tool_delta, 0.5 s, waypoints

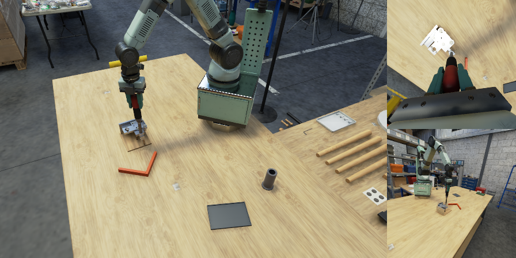R -235 607 843, 0 100 0, 100 0 -7, 32. Camera 841, 1 66 75, 100 -1 0

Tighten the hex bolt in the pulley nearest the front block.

R500500505500500500468
